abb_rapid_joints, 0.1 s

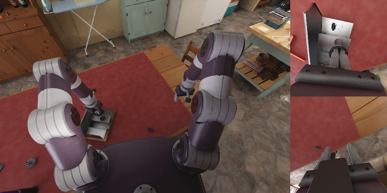R joints 17 36 8 117 -1 19 -16, 401 -293 1009, 2 -1 -100, -1 -100 1, 55. L joints 11 40 30 96 0 14 153, 417 259 926, 0 0 -100, -28 -96 0, 8. Torso joints 837. Base. Camera 12 -9 1699, 53 -7 -84, -13 -99 0
T_ROB_R: MoveAbsJ [16.8,36.5,7.8,116.6,-0.6,18.6,-16.1], vmax, fine, tool0;
T_ROB_R: g_MoveTo 54.9;
T_ROB_L: MoveAbsJ [11.2,39.6,30.4,96.1,0.2,13.7,152.5], vmax, fine, tool0;
T_ROB_L: g_MoveTo 7.8;
Set_torso [837.1];
Set_base [0.0,0.0,0.0];

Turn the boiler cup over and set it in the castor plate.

T_ROB_R: MoveAbsJ [16.8,36.5,7.8,116.5,-0.6,18.6,-16.0], vmax, fine, tool0;
T_ROB_L: MoveAbsJ [11.3,40.4,30.5,95.6,0.1,13.3,152.3], vmax, fine, tool0;
T_ROB_L: g_MoveTo 13.0;
Set_base [0.0,-0.1,0.0];
